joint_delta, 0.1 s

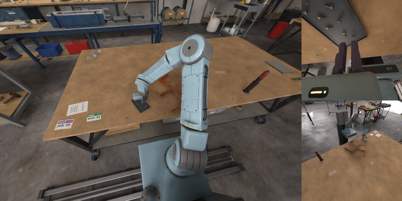R joints 19 44 49 119 -64 49 -131, 476 125 63, -2 0 -100, 4 -100 0, 11. Torso joints 456. Base. Camera 13 170 675, 60 -12 -79, -20 -98 0

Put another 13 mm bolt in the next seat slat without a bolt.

R481531498487500519462500
